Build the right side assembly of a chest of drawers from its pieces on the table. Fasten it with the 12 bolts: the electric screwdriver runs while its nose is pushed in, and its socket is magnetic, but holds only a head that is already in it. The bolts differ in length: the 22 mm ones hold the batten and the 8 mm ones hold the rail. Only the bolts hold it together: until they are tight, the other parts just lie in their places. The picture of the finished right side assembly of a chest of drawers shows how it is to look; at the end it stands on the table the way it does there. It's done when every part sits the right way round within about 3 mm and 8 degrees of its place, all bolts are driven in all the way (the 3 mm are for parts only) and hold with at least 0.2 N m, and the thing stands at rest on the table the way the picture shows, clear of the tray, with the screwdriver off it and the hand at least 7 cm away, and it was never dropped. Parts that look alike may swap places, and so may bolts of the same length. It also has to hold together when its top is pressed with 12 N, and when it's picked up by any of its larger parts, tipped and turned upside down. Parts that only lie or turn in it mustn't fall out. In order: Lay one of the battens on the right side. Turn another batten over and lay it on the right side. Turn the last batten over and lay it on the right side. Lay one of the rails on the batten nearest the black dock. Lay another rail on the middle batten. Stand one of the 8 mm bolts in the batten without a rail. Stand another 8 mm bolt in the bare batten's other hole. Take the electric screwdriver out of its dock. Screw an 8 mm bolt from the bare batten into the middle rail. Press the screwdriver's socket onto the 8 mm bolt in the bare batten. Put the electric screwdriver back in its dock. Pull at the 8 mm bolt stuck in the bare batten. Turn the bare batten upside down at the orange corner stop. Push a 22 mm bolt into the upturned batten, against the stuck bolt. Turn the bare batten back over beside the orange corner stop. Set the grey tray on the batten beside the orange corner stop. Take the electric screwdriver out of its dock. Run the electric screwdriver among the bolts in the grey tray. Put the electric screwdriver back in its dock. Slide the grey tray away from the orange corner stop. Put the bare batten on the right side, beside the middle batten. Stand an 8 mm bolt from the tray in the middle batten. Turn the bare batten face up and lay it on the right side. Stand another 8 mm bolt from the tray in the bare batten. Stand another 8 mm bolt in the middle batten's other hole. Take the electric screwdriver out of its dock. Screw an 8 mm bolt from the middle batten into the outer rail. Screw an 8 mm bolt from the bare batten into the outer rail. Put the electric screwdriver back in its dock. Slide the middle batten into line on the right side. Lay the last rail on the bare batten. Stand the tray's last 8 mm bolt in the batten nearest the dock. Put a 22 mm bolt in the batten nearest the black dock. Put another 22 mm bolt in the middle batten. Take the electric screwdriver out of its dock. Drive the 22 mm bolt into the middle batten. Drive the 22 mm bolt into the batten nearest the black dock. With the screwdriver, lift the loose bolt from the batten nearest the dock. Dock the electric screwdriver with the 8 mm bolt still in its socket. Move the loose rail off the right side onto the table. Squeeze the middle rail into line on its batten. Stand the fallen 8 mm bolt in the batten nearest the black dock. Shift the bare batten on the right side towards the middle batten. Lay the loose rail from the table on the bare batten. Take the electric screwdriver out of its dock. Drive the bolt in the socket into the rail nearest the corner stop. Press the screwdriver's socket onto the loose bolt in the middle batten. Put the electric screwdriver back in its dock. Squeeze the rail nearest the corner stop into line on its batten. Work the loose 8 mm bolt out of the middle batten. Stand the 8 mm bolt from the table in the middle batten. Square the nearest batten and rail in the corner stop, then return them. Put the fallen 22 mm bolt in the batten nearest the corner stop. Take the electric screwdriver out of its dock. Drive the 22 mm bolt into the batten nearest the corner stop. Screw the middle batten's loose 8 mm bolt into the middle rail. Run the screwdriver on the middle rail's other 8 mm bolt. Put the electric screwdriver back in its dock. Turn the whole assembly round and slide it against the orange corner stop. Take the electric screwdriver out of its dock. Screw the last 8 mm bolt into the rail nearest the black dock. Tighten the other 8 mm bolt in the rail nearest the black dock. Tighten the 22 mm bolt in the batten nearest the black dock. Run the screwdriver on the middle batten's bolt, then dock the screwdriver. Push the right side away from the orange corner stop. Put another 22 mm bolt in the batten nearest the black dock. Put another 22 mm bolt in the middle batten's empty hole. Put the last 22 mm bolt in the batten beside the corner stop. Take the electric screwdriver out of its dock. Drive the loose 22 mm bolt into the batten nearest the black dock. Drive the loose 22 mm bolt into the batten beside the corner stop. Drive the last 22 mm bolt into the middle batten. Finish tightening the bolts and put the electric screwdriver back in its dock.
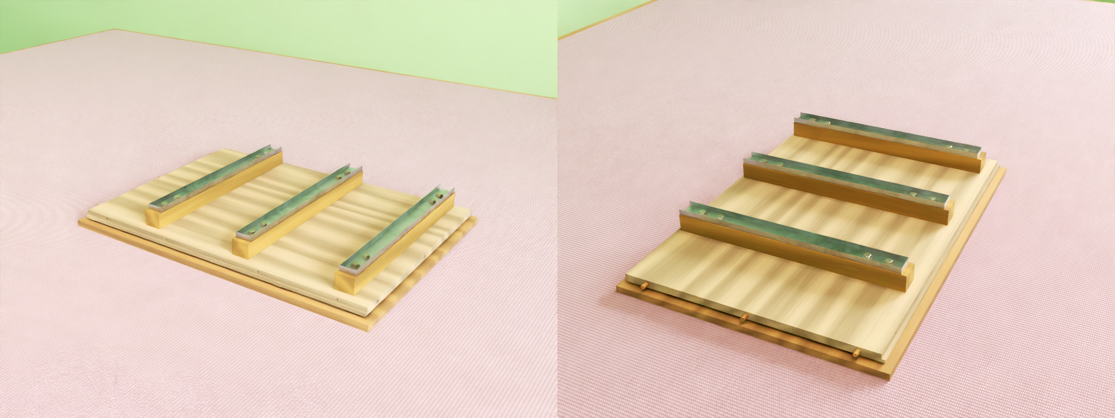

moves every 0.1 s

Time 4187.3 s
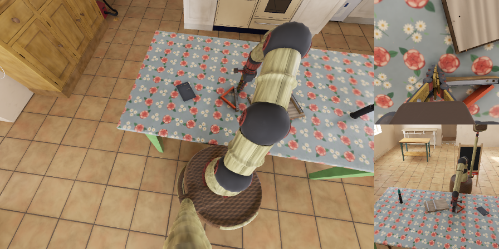C566 R594710412502600501494501400000e567569339

hold
hold
hold
hold
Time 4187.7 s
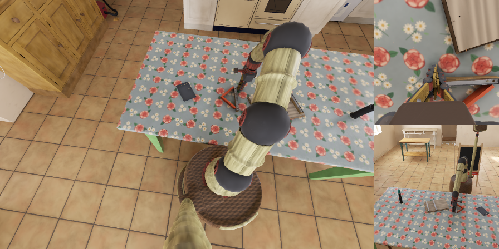C566 R594710412502600501494501400000e567569339

R495498499
R494498499
hold
R493498499
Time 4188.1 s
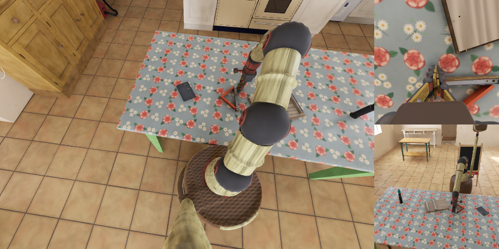C566 R594710412502600501494501400000e566569339

R492498500
hold
R491498499
hold
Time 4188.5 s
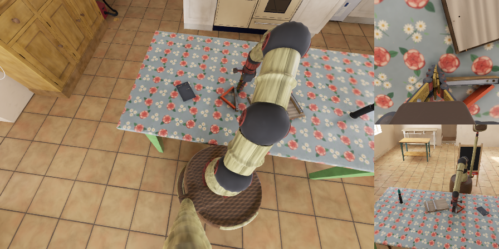C566 R593710412502600501494501400000e566569339

R491498499
hold
hold
hold
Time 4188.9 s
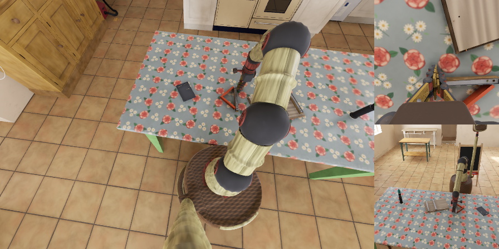C566 R593710412503600501494501400000e565569339

hold
hold
hold
hold
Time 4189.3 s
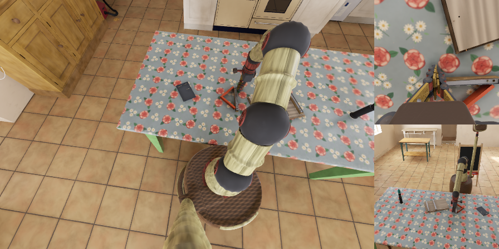C566 R593710412503600501494501400000e565569339

hold
hold
hold
hold
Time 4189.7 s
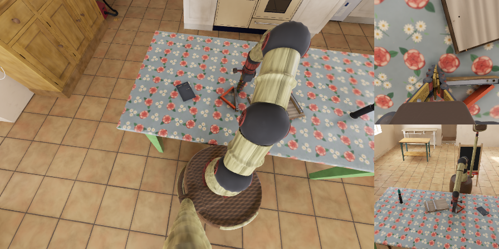C566 R593710412503600501494501400000e565569339

hold
hold
hold
hold
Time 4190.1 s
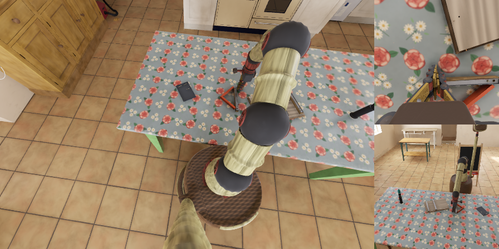C566 R593710412503600501494501400000e565569339

hold
hold
hold
hold
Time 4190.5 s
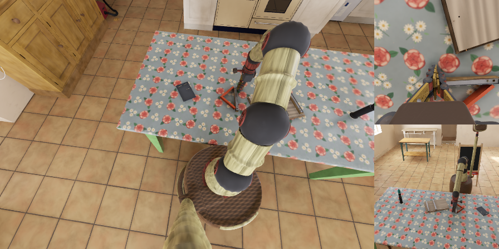C566 R593710412503600501494501400000e565569339

hold
hold
hold
hold
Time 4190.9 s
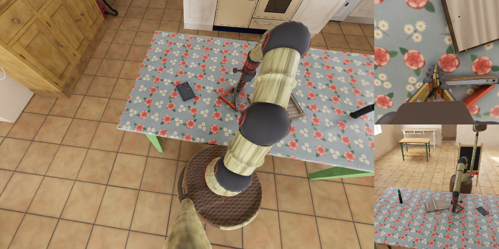C566 R593710412503600501494501400000e565569339

hold
hold
hold
hold
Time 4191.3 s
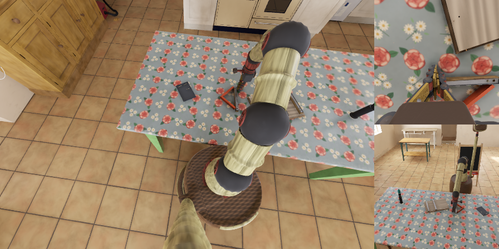C566 R593710412503600501494501400000e565569339

hold
hold
hold
hold
